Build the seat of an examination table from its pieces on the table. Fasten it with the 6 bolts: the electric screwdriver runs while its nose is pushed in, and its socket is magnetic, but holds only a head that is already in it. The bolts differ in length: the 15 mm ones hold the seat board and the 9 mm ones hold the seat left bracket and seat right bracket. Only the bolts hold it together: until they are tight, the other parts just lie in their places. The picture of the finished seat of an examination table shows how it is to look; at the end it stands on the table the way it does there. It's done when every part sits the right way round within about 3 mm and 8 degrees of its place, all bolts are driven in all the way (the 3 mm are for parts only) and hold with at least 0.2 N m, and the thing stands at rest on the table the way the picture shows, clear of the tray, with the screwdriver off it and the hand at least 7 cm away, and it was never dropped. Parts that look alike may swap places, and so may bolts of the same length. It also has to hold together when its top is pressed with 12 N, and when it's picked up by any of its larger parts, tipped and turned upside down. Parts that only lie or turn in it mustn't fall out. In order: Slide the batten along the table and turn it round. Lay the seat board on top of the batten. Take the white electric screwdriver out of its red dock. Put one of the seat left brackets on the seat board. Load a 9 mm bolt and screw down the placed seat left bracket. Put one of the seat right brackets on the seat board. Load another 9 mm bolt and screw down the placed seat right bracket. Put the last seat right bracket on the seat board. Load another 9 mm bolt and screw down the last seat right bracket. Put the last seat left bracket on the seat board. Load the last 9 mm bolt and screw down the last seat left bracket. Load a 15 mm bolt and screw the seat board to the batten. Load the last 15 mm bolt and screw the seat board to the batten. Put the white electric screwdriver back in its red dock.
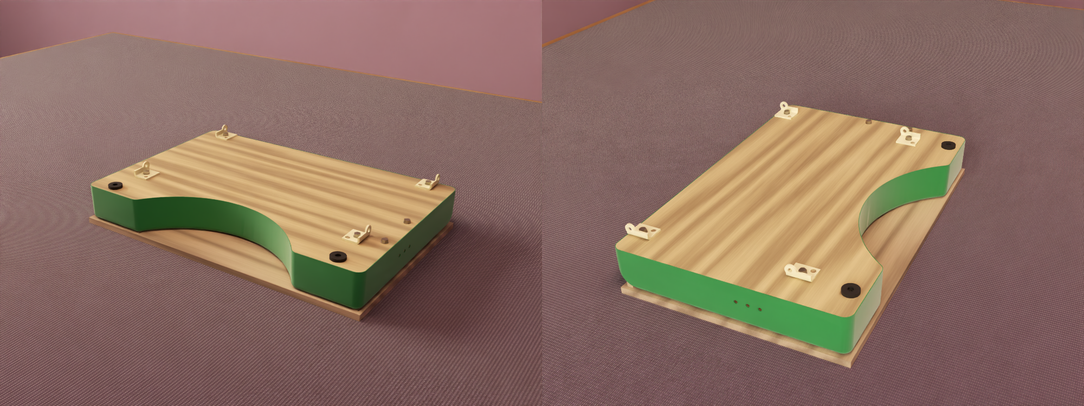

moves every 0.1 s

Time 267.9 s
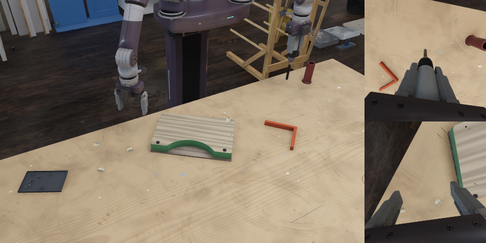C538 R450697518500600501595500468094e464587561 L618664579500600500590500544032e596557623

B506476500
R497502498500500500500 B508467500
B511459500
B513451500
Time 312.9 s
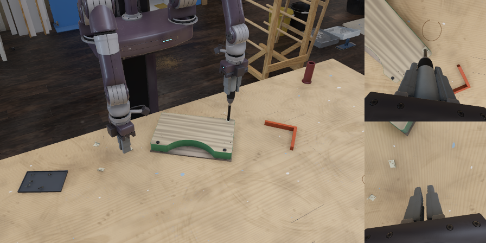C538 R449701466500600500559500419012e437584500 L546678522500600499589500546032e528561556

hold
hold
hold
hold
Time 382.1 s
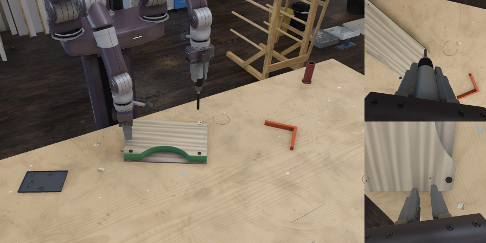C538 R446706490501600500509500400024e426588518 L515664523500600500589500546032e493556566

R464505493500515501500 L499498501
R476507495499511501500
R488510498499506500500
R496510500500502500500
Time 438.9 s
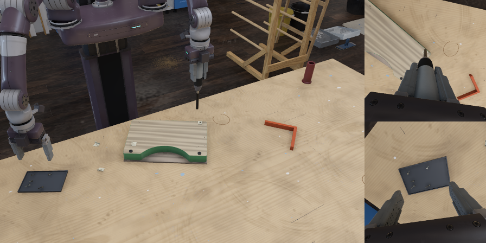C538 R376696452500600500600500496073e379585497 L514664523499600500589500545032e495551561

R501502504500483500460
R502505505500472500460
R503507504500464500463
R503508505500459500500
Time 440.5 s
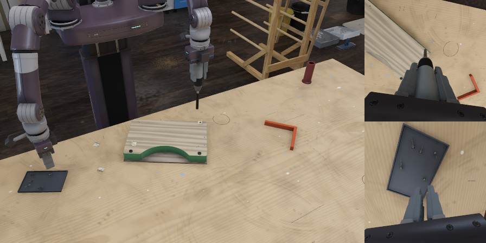C538 R381713459500600500442500581012e382596496 L514664523499600500589500545032e495551561

R501516503
R500511502
R500505500
R500501500
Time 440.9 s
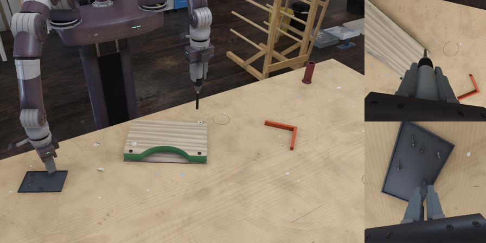C538 R382718459500600500440500580012e383601496 L514664523499600500589500545032e495551561

hold
hold
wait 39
R496501499500501500503
R490504495500503500500
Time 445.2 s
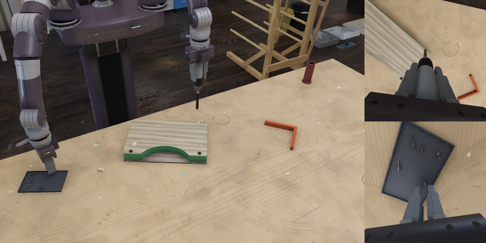C538 R381718458499600500441500581015e382602496 L514664523499600500589500545032e495551561

R487507493500504500496
R489507495500503500500
R493507497499502500500
R497506499
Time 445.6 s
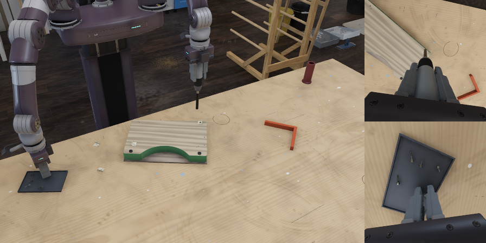C538 R376722456500600500445500583011e379607496 L514664523499600500589500545032e495551561

R499504501
R500500501500500500500
R500499501500500500503
hold
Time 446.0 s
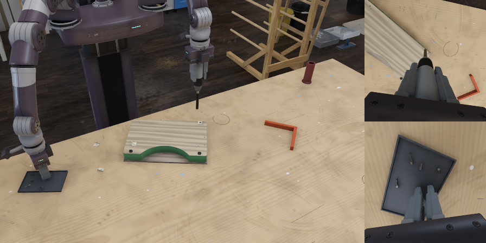C538 R376723456500600500445500583014e379608496 L514664523499600500589500545032e495551561

R500499502500500500496
hold
R500499501500500500497
hold
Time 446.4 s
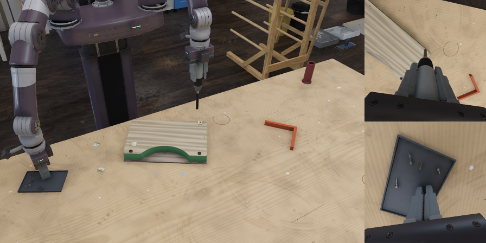C538 R376723456500600500445500583006e379609496 L514664523499600500589500545032e495551561

R501499501500500500497
hold
hold
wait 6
R500499501500501500500
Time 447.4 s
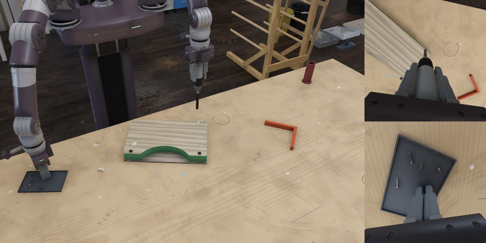C538 R376723456500600500445500583006e379609496 L514664523499600500589500545032e495551561

R500499501500504500500
R500499501499508500500
R501499500499512500500
R502499499500514500500
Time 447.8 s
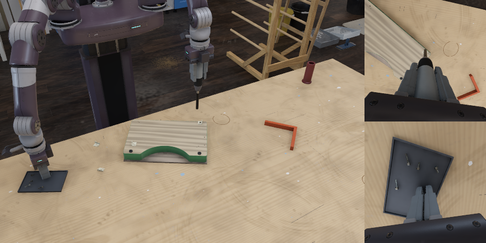C538 R376723456500600500455500589006e379609496 L514664523499600500589500545032e495551561

R502499498500514500500
R501499499500513500500
R501499500500510500500
R500499500500507500500
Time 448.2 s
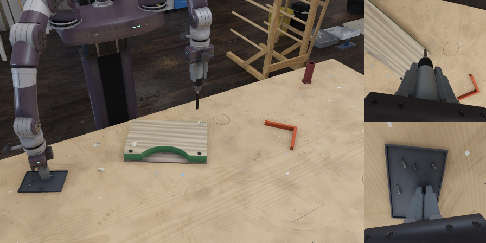C538 R377723455500600500472500596006e379609496 L514664523499600500589500545032e495551561

R500498500500504500500
R500498500499502500500
R500498500499501500500
R500499501500501500505
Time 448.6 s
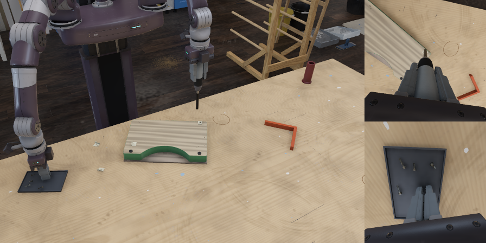C538 R377723454500600500476500597006e379609496 L514664523499600500589500545032e495551561

hold
hold
hold
R502496501
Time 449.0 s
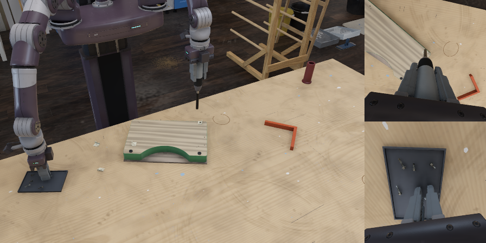C538 R377723455500600500477500597011e379609496 L514664523499600500589500545032e495551561

R507490503500500499500
R512487504500500497500
R514491505501500497500
R514495505501499497500
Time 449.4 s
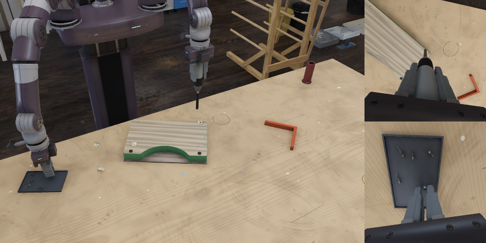C538 R382719456503600501477500597011e381605495 L514664523499600500589500545032e495551561

R510497503
R505498502500500499500
hold
hold
hold
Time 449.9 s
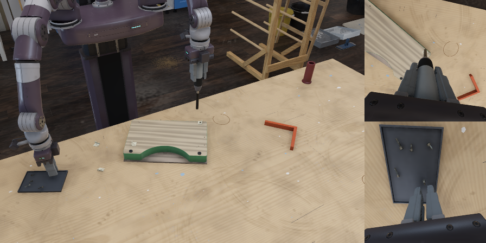C538 R384719456505600501477500597011e382604496 L514664523499600500589500545032e495551561

hold
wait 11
R500501502500499500503
R500507502500498500500
R500510502500498500495
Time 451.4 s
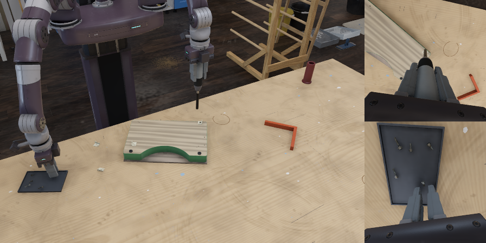C538 R384721456505600501475500597013e382606496 L514664523499600500589500545032e495551561

R501508502
R501504501
R500501501
hold
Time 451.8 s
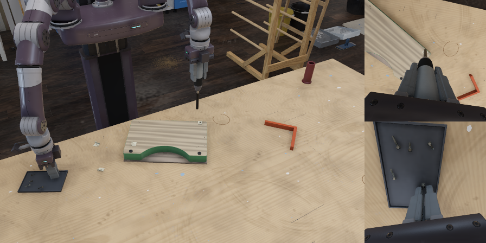C538 R384723456505600501474500597008e382609496 L514664523499600500589500545032e495551561

hold
R500500501500500500492
hold
R500500501
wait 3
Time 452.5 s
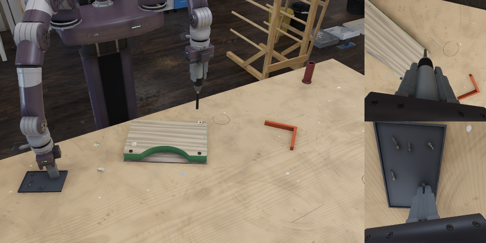C538 R384723456504600501474500597002e382609496 L514664523499600500589500545032e495551561

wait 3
R500496501 L497498500499500501500
R500485501 L489499497496500503500
R503473502500502499500 L480500495492500507500
R509467507502509498500 L471500494489500511500
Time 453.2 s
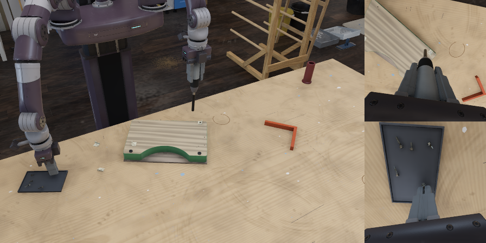C538 R385718456505600501475501597002e383602496 L510664521494600495589508545032e494550562

R516469511503518497500 L466501493487500513500
R524479514505528495500 L465501492486500513500
R530490516507536494500 L466501491486500513500
R533495517508539493500 L466501490486500514500
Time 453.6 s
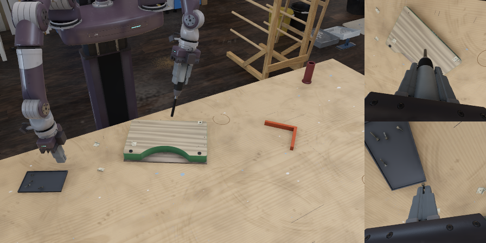C538 R394709462512599503515495599002e386593497 L495665518476594476585532542032e493551564

R496500499499495501500 L504499503502500498500
hold
hold
hold
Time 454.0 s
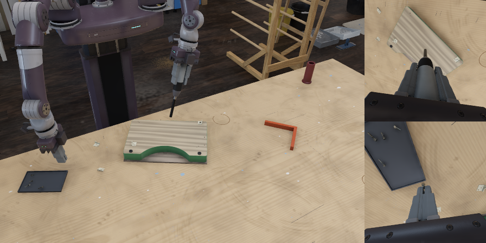C538 R393709461511599503510496599002e386593497 L495666518478595478586530542032e493551563

hold
L501497502
hold
R501499501500501499500 L500498501499500501500
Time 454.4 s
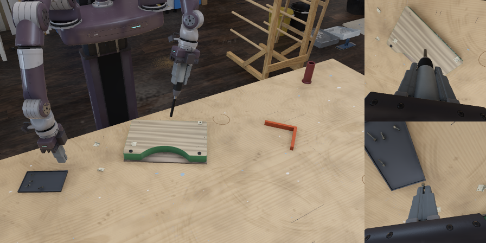C538 R393709461511599503510496599002e386593497 L496665518478595478586530542032e493551563

R504500503501505498500 L497497500497500503500
R509500506502512497500 L492496498494500505500
R520497512505524496500 L481498494491500509500
R530494516508534495500 L473501492488500512500
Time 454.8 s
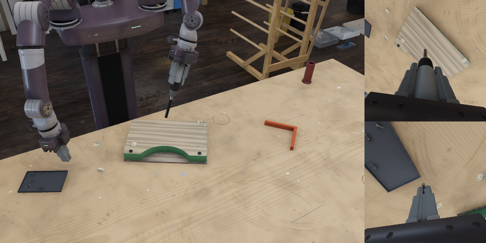C538 R398709464516599504530491595002e387592497 L491665516470591470583540540031e493552565

R534494518509537495500 L474503491488500512500
R534495519510537494500 L480504492489500510500
R534496519512538494500 L487505494492500507500
R534496519513537495500 L493505496494500505500
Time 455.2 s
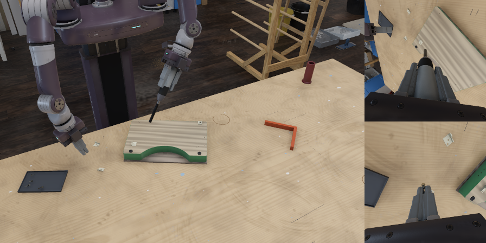C538 R413707471526596507574475562002e393590498 L482668512458580458576557533032e493559565

R533496518514536495500 L496503498496500503500
R532496518514536495500 L498501500498500502500
R532496518515536496500
R532496518516535496500
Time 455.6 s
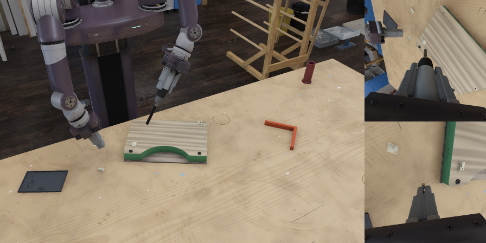C538 R427706478536593510592463509002e400589500 L481669511456577455574560531032e494562564

R531496517517534496500
R530496518518533496500
R530496518519533497500 L499498501
R531496518519532497500
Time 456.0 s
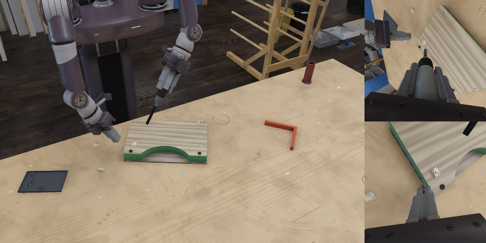C538 R440705485546588513581464454002e406589501 L481669511456577455574560531032e494561564

R531496517520531497500
R530496516521531498500
R527498515519528498500
R523499514517523498500
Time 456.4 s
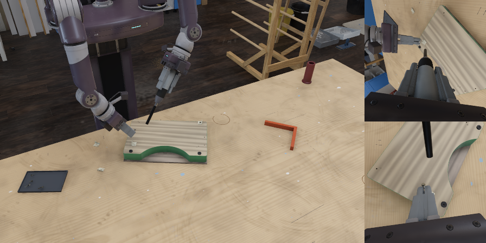C538 R453704492555582515550482415002e413591503 L481669511456577455574560531032e494561564

R516500510512516499500
R511500507508511499500
R506500503505507499500
hold
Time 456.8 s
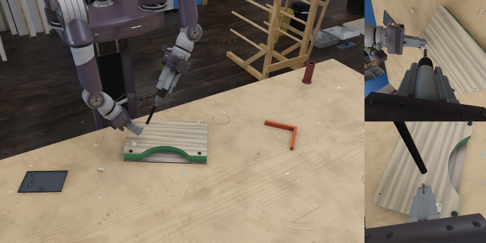C538 R459705494559579516534494406002e415593504 L481669511456577455574560531032e494561564

R501499501501501500500
hold
hold
hold
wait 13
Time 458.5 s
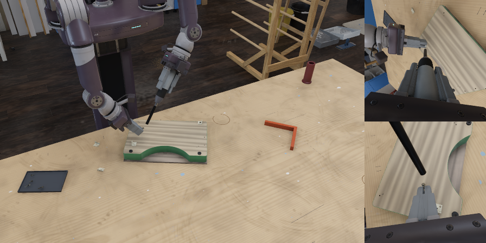C538 R459705494559579517533495406002e416593504 L481669511456577455574560531032e494561564

R502496500
R506491499
R507490500
R505492501
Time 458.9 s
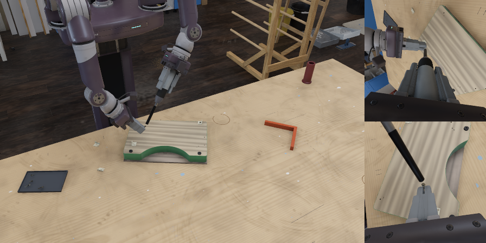C538 R461702494559579516533495406002e417591504 L481669511456577455574560531032e494561564

R503493502
R502494502
R502496502
R501497502
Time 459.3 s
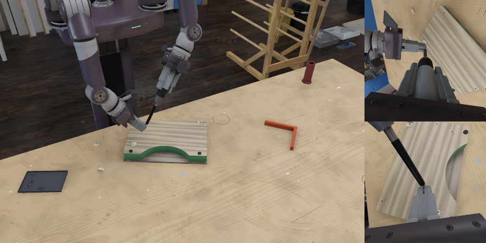C538 R462700494559579517533495406002e418589505 L481669511456577455574560530032e494561564

R501497502
R501497503
R500497503
R499498503
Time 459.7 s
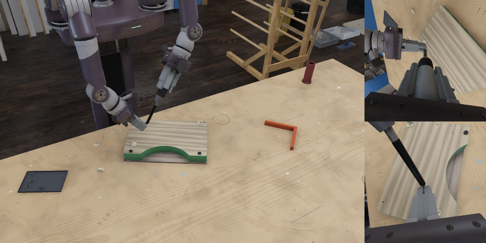C538 R463700495558580516533495406002e418588505 L481668512455577455574560530032e494561565

R499498503498498499500
R500498502495496498500
R500498501493494497500
R500498500491492496500
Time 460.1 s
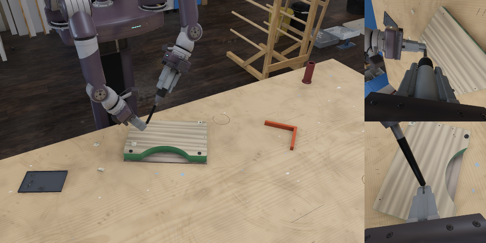C538 R463700495559580513538487409002e418588506 L481669512455578456574560531032e494561564

R501498499491492496500
R501497499492493497500
R501497500495495497500
R501497501498498498500 L499500500500499500500
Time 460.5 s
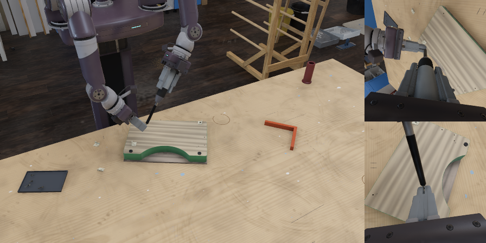C538 R463700494561578510545476414002e417588507 L481669512455577455574560531032e494561564

L499500500503493504500
R500497501 L499500500508484509500
L499500500511479512500
L499500500512478512500
